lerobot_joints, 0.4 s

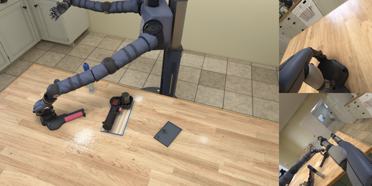R joints 72 29 -27 34 124 -94 8, 645 -223 340, -50 86 -6, 86 51 3, 48, tips 69 88 87, 34 146 94, 5 156 99, -23 148 93, -49 124 82. L joints 76 35 -75 18 98 -48 -31, 732 487 52, 0 1 -100, -100 9 0, 53, tips 15 -10 125, 24 -77 125, 6 -78 125, -10 -43 56, -22 -42 51. Torso joints 624. Base. Camera 288 1348 1016, -8 -71 -70, -99 11 0
{"right_j1.pos": 71.6, "right_j2.pos": 28.8, "right_j3.pos": -27.0, "right_j4.pos": 33.7, "right_j5.pos": 124.2, "right_j6.pos": -94.2, "right_j7.pos": 7.7, "right_grip.pos": 50, "right_thumb_x.pos": 68.7, "right_thumb_y.pos": 88.0, "right_thumb_z.pos": 86.9, "right_index_x.pos": 34.4, "right_index_y.pos": 145.9, "right_index_z.pos": 93.5, "right_middle_x.pos": 5.5, "right_middle_y.pos": 155.9, "right_middle_z.pos": 99.3, "right_ring_x.pos": -23.2, "right_ring_y.pos": 148.0, "right_ring_z.pos": 93.4, "right_little_x.pos": -48.9, "right_little_y.pos": 123.6, "right_little_z.pos": 82.1, "left_j1.pos": 75.7, "left_j2.pos": 35.1, "left_j3.pos": -74.6, "left_j4.pos": 18.0, "left_j5.pos": 97.5, "left_j6.pos": -48.0, "left_j7.pos": -31.3, "left_grip.pos": 55, "left_thumb_x.pos": 15.3, "left_thumb_y.pos": -9.7, "left_thumb_z.pos": 124.6, "left_index_x.pos": 23.6, "left_index_y.pos": -77.0, "left_index_z.pos": 125.5, "left_middle_x.pos": 6.2, "left_middle_y.pos": -77.9, "left_middle_z.pos": 125.3, "left_ring_x.pos": -10.1, "left_ring_y.pos": -43.4, "left_ring_z.pos": 55.6, "left_little_x.pos": -22.1, "left_little_y.pos": -41.6, "left_little_z.pos": 50.5, "t1.pos": 624.2, "forward.pos": 0.0, "left.pos": 0.0, "turn_left.pos": 0.0}

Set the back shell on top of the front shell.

{"right_j1.pos": 71.5, "right_j2.pos": 28.8, "right_j3.pos": -27.0, "right_j4.pos": 33.8, "right_j5.pos": 124.3, "right_j6.pos": -94.2, "right_j7.pos": 7.7, "right_grip.pos": 50, "right_thumb_x.pos": 68.1, "right_thumb_y.pos": 88.3, "right_thumb_z.pos": 86.7, "right_index_x.pos": 34.4, "right_index_y.pos": 145.8, "right_index_z.pos": 93.6, "right_middle_x.pos": 5.5, "right_middle_y.pos": 157.5, "right_middle_z.pos": 97.9, "right_ring_x.pos": -23.1, "right_ring_y.pos": 147.4, "right_ring_z.pos": 94.2, "right_little_x.pos": -48.9, "right_little_y.pos": 123.6, "right_little_z.pos": 82.1, "left_j1.pos": 77.0, "left_j2.pos": 37.9, "left_j3.pos": -75.6, "left_j4.pos": 23.6, "left_j5.pos": 95.4, "left_j6.pos": -49.3, "left_j7.pos": -26.8, "left_grip.pos": 40, "left_thumb_x.pos": 16.2, "left_thumb_y.pos": -30.7, "left_thumb_z.pos": 122.3, "left_index_x.pos": 22.4, "left_index_y.pos": -66.1, "left_index_z.pos": 124.0, "left_middle_x.pos": 6.2, "left_middle_y.pos": -66.6, "left_middle_z.pos": 122.7, "left_ring_x.pos": -10.3, "left_ring_y.pos": -43.6, "left_ring_z.pos": 55.5, "left_little_x.pos": -21.9, "left_little_y.pos": -41.6, "left_little_z.pos": 50.5, "t1.pos": 624.2, "forward.pos": 0.0, "left.pos": 0.0, "turn_left.pos": 0.0}
